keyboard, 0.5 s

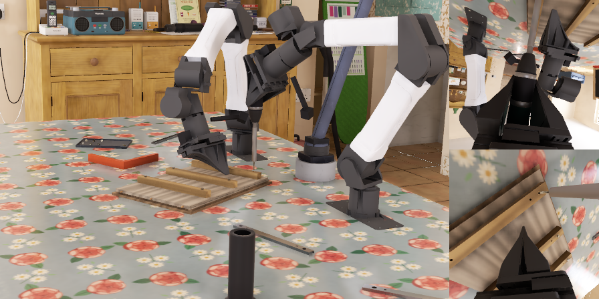R 13 441 1714, 33 89 -31, 51 -45 -73, 0. L 78 273 1711, -59 55 59, -71 2 -71, 34. Camera 473, 0 22 98, 100 -2 0

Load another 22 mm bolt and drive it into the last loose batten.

L> a1 f4 s1 x10
